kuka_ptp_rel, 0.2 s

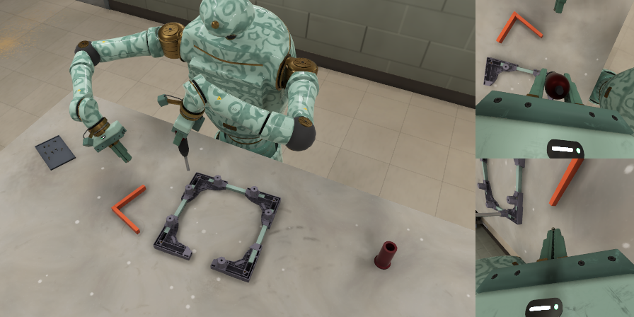R joints 94 63 -83 105 -88 75 -18, 521 -207 85, 1 61 -79, 52 -68 -52, 2. L joints 113 24 -75 107 131 -101 35, 474 -8 231, 6 -37 -93, -99 -14 -1, 32. Torso joints 183. Base. Camera 1201 548 1134, -60 -30 -74, -44 90 0

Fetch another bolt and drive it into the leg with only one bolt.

R: PTP_REL {A1 -2.74, A2 -1.50, A3 2.05, A4 2.44, A5 1.78, A6 -4.98, A7 -12.50}
R: GRIP(0.2)
L: PTP_REL {A1 -3.95, A2 3.10, A3 4.70, A4 1.59, A5 -4.09, A6 6.12, A7 -1.65}
L: GRIP(21.6)
